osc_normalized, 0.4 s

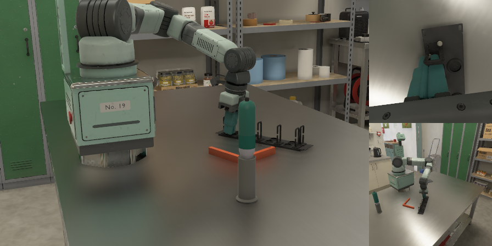R 374 33 27, -10 14 -99, 82 57 0, 4. Camera -203 -1332 449, 29 92 -26, 95 -31 -3

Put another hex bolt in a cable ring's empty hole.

[0.000, 0.000, 0.000, 0.000, 0.000, 0.000, 0.59]
